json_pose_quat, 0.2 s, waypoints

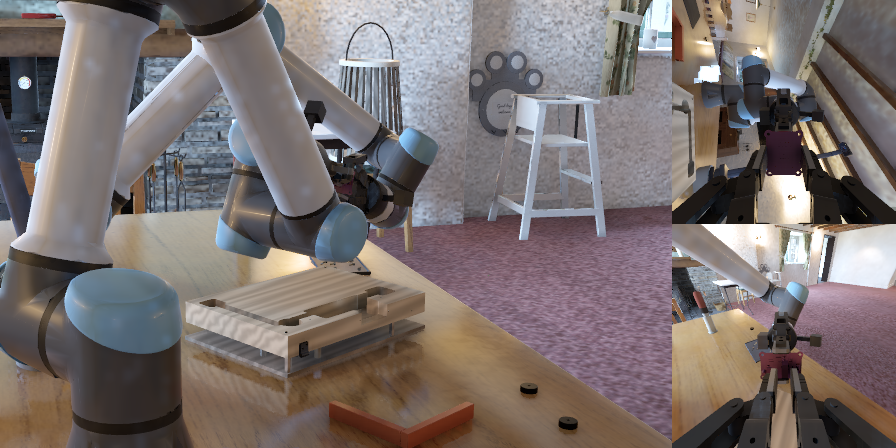R 440 47 246, 61 72 -34, 76 -65 -1, 15. L 478 98 223, -60 -72 34, 23 26 94, 36. Camera -56 -1439 525, 32 92 -22, 95 -32 2
{"right": {"position": [0.440, 0.047, 0.246], "rotation": [0.243, -0.745, -0.341, -0.520], "gripper": 0.015}, "left": {"position": [0.478, 0.098, 0.223], "rotation": [0.770, 0.540, -0.191, -0.281], "gripper": 0.036}}

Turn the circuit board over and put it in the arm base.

{"right": {"position": [0.447, 0.053, 0.243], "rotation": [0.243, -0.745, -0.340, -0.520]}, "left": {"gripper": 0.027}}
